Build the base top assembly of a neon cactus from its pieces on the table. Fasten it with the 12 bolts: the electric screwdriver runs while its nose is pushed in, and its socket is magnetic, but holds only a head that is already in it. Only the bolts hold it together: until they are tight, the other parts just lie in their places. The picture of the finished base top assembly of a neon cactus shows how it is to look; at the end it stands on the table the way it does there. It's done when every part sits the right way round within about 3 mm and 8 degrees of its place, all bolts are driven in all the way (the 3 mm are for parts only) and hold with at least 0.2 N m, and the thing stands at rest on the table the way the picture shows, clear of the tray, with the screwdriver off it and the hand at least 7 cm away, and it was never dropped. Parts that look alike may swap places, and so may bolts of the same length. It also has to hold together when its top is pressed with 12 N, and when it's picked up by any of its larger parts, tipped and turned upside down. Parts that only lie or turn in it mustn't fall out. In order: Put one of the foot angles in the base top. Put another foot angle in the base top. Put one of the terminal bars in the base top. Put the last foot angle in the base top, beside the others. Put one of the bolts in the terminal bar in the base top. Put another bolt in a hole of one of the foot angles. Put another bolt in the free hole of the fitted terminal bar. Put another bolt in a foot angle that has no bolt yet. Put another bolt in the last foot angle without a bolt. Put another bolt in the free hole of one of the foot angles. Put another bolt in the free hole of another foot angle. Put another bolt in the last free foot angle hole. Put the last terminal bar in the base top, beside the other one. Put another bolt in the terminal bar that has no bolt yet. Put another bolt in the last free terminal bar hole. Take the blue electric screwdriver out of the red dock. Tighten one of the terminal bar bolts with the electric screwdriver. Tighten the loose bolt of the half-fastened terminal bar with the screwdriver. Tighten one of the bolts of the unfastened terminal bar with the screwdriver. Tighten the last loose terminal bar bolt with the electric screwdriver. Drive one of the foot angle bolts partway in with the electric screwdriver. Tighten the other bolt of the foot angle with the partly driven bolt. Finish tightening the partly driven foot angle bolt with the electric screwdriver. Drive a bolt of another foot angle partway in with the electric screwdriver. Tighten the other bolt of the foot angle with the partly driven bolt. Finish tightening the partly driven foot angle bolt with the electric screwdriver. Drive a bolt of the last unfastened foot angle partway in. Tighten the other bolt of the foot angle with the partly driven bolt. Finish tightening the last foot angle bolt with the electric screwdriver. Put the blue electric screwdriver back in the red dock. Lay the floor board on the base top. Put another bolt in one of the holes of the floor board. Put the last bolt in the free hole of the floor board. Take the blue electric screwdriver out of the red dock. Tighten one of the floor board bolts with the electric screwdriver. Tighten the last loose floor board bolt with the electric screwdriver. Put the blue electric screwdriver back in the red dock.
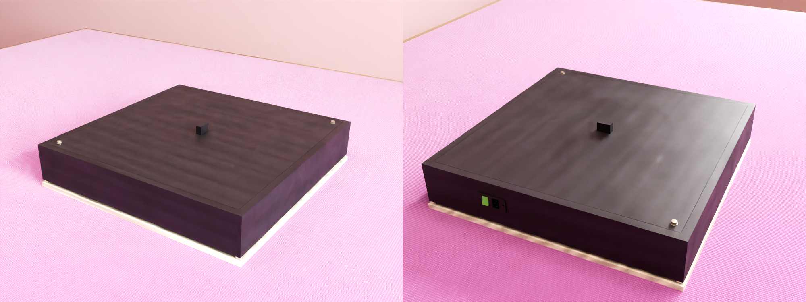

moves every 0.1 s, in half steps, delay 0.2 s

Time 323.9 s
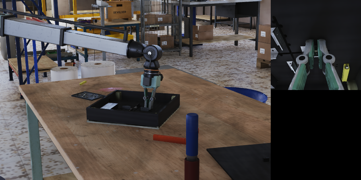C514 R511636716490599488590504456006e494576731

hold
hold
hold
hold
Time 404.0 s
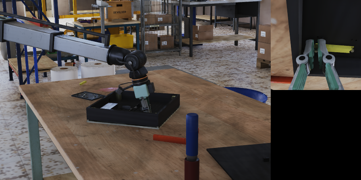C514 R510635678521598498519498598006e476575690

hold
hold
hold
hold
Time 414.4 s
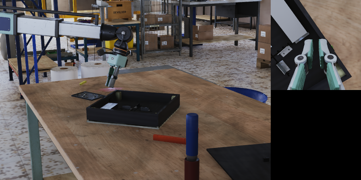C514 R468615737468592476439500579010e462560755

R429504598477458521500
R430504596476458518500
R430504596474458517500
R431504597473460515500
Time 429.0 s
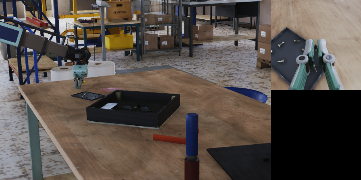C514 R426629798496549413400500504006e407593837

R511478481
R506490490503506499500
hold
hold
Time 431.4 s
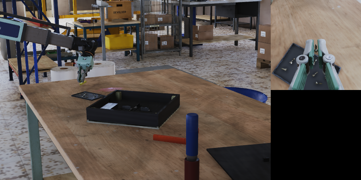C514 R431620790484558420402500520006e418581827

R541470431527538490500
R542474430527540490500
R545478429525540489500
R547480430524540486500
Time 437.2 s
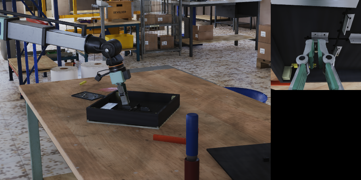C514 R487627705522597496527498596006e451568717

R501528498
R501526498
R500524500
R500520500
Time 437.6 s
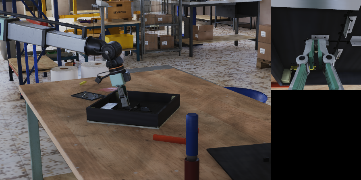C514 R487630705522597496527498596006e451570717

R500518500
hold
R500508500
hold
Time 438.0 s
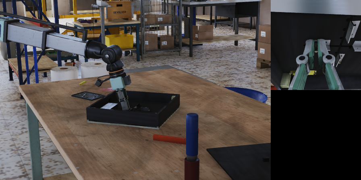C514 R487633705522597496527498596006e451573716

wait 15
R500502500
R500504500
hold
R500504500
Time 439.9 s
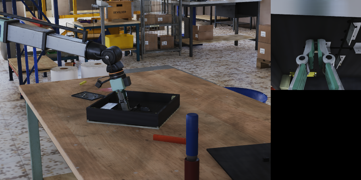C514 R487634705522597496527498596006e451574716

R500504500
R500504500
R500506500
hold
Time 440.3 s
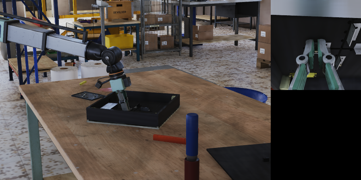C514 R487635705522597496527498596006e451574716

R500504500
R500504500
R500504500
R500504500
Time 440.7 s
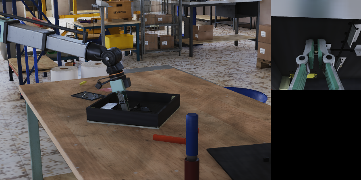C514 R487635705522597496527498596006e451575716

R500504500
R500504500
R500504500
R500504500
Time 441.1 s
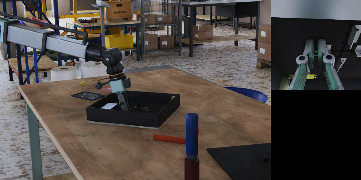C514 R487636705522597496527498596006e451576716

R500500500
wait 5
R500500500500500500514
R500500500500500500504
hold
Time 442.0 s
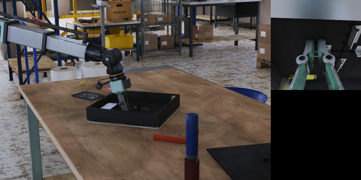C514 R487636705522597496527498596006e451576716

hold
hold
hold
hold
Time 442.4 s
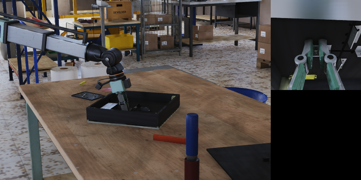C514 R487636705522597496527498596011e451576716

hold
hold
hold
hold
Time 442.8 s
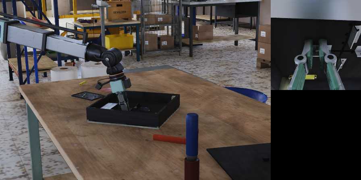C514 R487636705522597496527498596011e451576716

hold
hold
hold
hold
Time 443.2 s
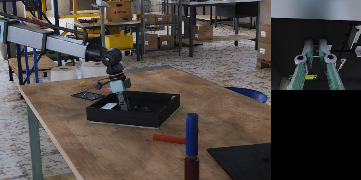C514 R487636705522597496527498596011e451576716

hold
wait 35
R500498500
R500492500
R500482500
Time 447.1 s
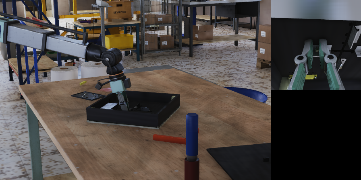C514 R487636705522597496527498596010e451576716

R498470499
R495458504501502503500
R487442518502504508500
R476434539506510515500
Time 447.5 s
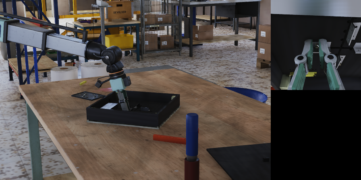C514 R487633705522597496527498596010e451574716

R461432565509518526500
R448442583512524532500
R441454593513526537500
R437466600517528539500
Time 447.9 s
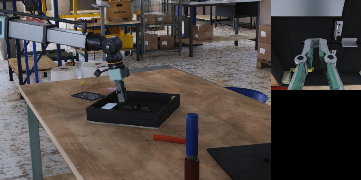C514 R484625709516599497531498595010e452565720

R436474601519528540500
R435478603519528540500
R434482605521528540500
R432484604524528539500
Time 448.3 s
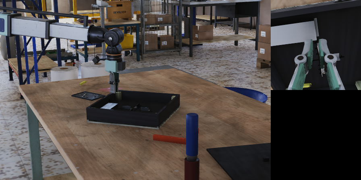C514 R473618726494600505546498589010e453559729

R435488603525528537500
R435494603527528538500
R435498606528528536500
R434502608529528535500
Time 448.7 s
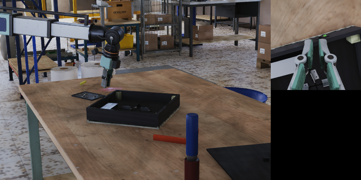C514 R463616742477595519559498581010e453559737

R434504605530528533500
R432506604532528532500
R435506603533528530500
R438508605534528529500
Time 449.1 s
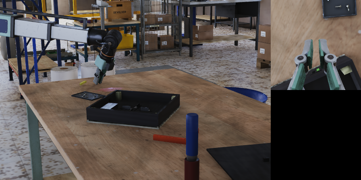C514 R453616758464586537570499571010e450563742

R440510606534528529500
R441514604537528528500
R441518604538530526500
R440524602539530524500
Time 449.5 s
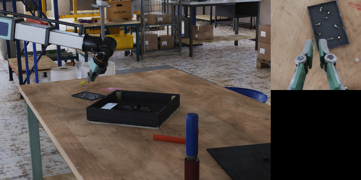C514 R444617774459572556580499560010e444570747

R440534602538530522500
R444544595538528519500
R452560581531522515500
R464566560524516511500
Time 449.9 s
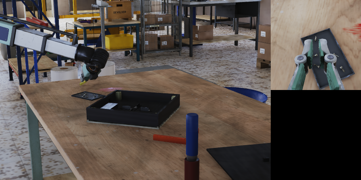C514 R434621790460553575588499547010e435582751

R478566536
R490556517507506504500
R496542507
R498530503
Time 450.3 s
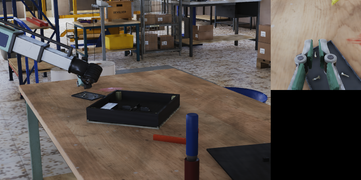C514 R429630799464541584592500540010e427596755

R499520502
R497514501
hold
hold
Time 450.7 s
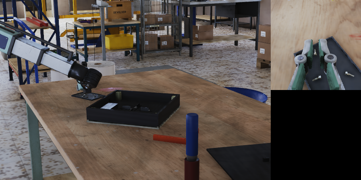C514 R429635799465540584592500539010e426602756

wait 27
R500502500
R500506500
R500512500
R497514501
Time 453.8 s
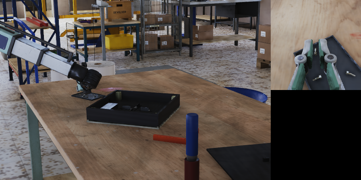C514 R428636799465541584592500539010e426603756

R497516501
R497516501
R498514499
R500510500
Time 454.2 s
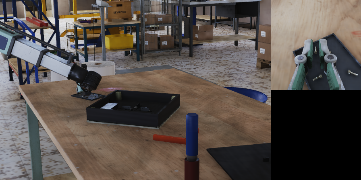C514 R428638800465540584592500539010e426604756

R500508500
hold
hold
R500502500
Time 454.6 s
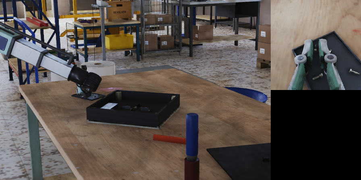C514 R428639799465540584592500539010e426606756

R500502500
R500504500
hold
R500504500
hold
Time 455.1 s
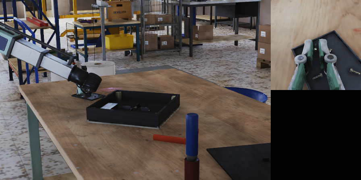C514 R428640800465541584592500539010e426606756

hold
R500500500
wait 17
R499500502500496500500
R499500502500494500500
hold
hold
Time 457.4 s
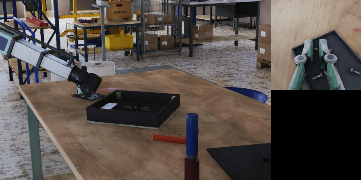C514 R428640800465541584592500539010e426607756

hold
hold
hold
hold
hold
